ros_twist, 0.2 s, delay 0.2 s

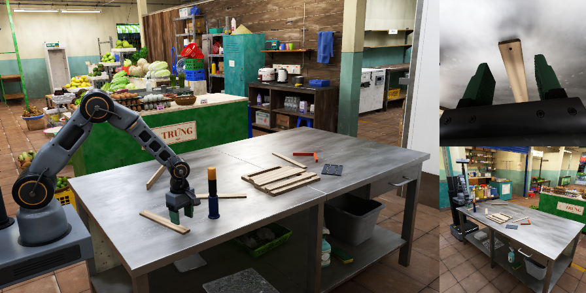R 494 -114 821, 0 0 -100, -96 -27 0, 56. Base. Camera -3 -1160 1415, 52 81 -28, 83 -55 -4

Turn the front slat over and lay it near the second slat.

twist: {linear: {x: 0.000, y: 0.000, z: 0.000}, angular: {x: 0.00, y: 0.00, z: 0.00}}
gripper: {position: 0.056}
cmd_vel: {linear: {x: 0.000, y: 0.000}, angular: {z: 0.00}}
